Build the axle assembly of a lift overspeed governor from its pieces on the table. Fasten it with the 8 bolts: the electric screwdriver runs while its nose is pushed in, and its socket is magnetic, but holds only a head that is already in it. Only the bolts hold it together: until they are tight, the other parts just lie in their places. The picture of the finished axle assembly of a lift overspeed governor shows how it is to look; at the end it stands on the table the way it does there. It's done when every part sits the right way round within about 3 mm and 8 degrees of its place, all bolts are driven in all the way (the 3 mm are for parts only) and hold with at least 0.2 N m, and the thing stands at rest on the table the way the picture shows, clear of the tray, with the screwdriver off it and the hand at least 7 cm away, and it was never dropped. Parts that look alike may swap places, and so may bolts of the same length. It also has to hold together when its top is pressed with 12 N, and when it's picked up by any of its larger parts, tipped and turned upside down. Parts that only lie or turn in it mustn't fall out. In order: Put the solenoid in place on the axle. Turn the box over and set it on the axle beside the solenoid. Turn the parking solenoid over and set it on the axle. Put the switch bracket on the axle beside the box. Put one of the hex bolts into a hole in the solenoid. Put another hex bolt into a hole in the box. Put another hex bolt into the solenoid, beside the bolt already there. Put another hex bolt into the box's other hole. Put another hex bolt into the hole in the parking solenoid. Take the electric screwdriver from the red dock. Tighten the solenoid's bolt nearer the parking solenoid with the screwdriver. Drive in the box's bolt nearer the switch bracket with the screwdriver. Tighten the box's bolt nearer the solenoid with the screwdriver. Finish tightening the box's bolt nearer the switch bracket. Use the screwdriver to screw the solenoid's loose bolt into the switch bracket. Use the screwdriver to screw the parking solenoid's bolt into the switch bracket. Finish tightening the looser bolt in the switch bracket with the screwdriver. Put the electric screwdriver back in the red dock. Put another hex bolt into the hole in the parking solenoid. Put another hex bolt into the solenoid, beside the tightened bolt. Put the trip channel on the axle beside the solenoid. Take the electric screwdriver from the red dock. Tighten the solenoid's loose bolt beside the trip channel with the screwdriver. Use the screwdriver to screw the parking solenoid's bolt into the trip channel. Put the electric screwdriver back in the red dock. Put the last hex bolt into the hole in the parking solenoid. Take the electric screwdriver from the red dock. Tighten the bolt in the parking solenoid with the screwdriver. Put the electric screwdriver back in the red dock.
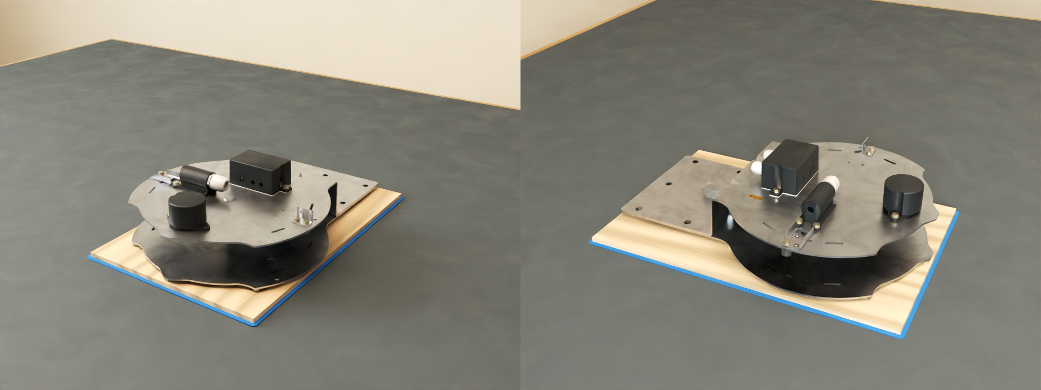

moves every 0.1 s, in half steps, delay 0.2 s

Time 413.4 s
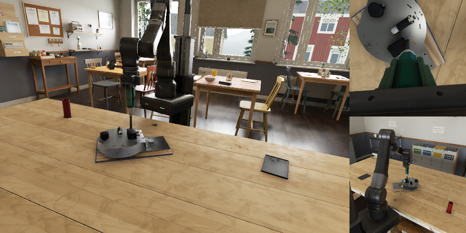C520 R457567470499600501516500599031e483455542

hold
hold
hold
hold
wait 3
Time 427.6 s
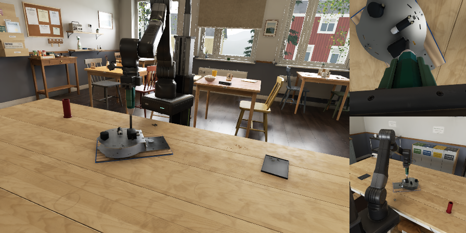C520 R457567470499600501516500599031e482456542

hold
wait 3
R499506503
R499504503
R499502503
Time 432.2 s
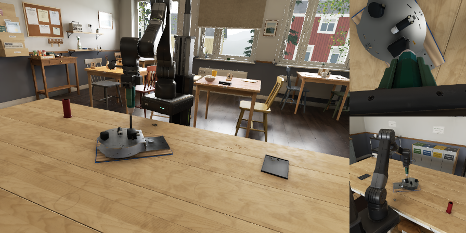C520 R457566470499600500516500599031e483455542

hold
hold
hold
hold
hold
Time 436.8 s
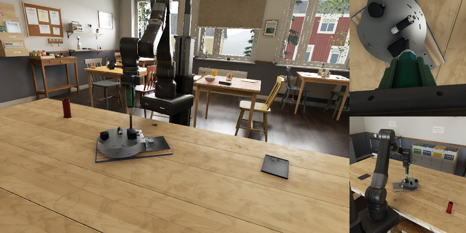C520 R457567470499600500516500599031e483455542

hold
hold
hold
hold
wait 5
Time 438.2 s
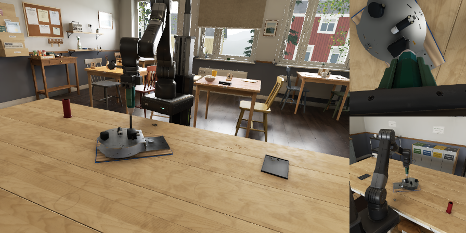C520 R457567470499600501516500599031e483455542

hold
R498496505
hold
hold
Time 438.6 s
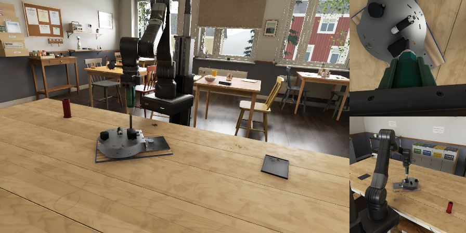C520 R457566470499600501516499599031e483455542

R499500503
hold
R499502503
R499504503
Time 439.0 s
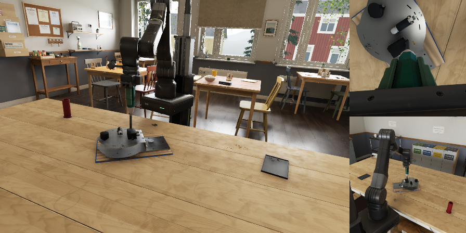C520 R457566470499600501516500599031e483455543

hold
R499504503
hold
hold
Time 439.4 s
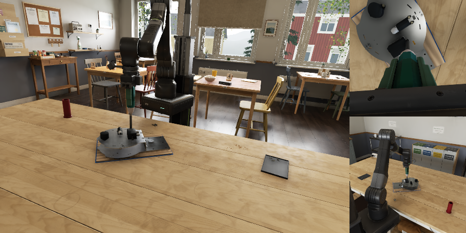C520 R457567470499600500516500599031e483455542

hold
hold
hold
hold
hold
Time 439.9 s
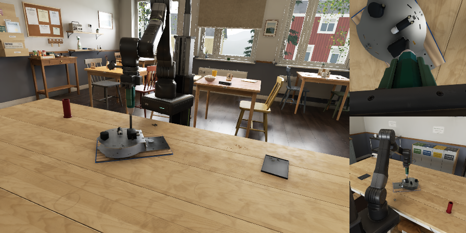C520 R457567470499600500516500599031e483455542

hold
hold
hold
hold
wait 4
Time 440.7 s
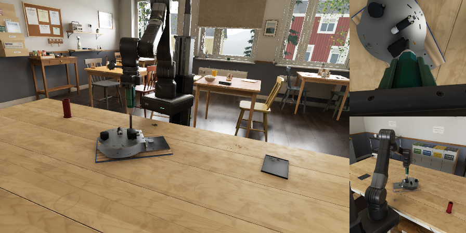C520 R457567470499600500516500599031e482455542

hold
hold
hold
hold
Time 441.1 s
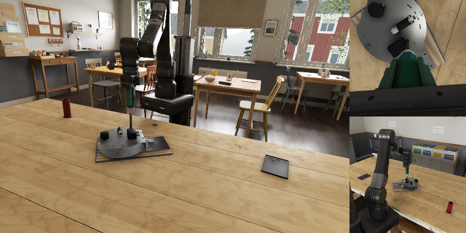C520 R457567470499600500516500599031e482455542

hold
hold
hold
R500504504
R500506504
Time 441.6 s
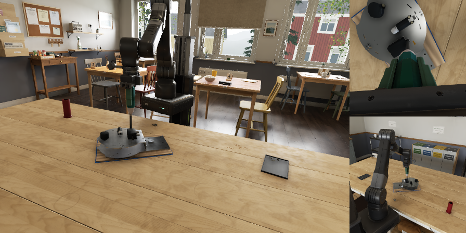C520 R457567470499600500516500599031e482455542

R499508503
R499510503
hold
R499508503
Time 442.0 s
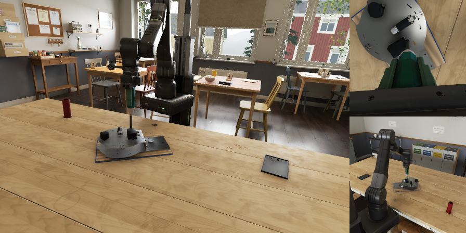C520 R457567470499600500516500599031e483456542

hold
hold
hold
hold
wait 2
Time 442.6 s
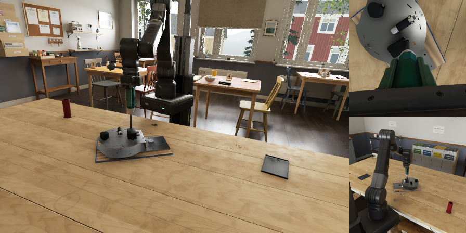C520 R457567470499600500516500599031e482456542

hold
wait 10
R499506503
R499504503
R499502503
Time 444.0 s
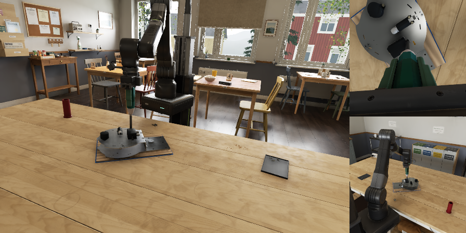C520 R457567470499600500516500599031e482456542

R500500504
hold
R499502503
R499502503
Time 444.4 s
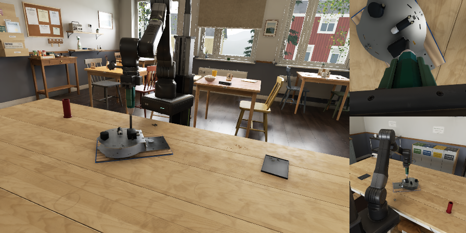C520 R457567470499600500516500599031e483456542

hold
hold
hold
hold
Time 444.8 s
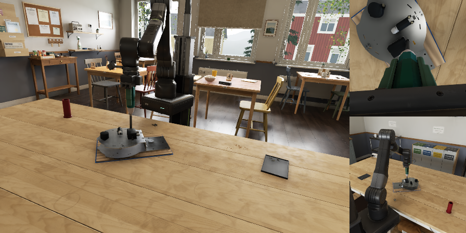C520 R457567470499600500516500599031e483455542

hold
hold
hold
hold
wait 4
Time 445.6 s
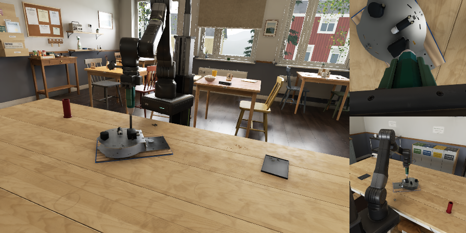C520 R457567470499600500516500599031e483455542

hold
hold
hold
hold
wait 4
